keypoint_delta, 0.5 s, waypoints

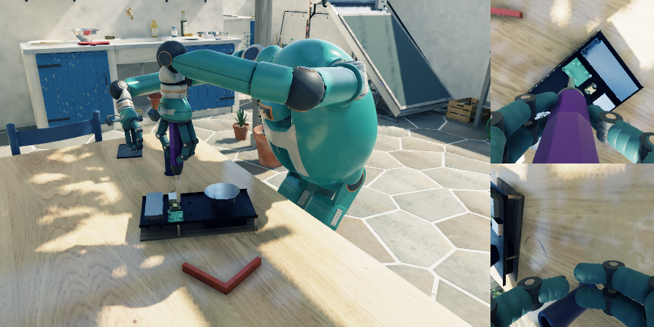R -361 491 1271, 38 73 -57, -44 69 58, 4, tips 0 -11 129, 12 10 130, -12 10 131. L -166 364 903, -2 100 -1, -84 -1 54, 22, tips 0 19 145, 12 -21 146, -12 -20 146. Base. Camera 590, 1 39 92, 100 -1 0

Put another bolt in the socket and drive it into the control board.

R476507567462559570476538578t500500500i500500500m500500500 L506527488518502488492500504t500486495i500514495m500510496
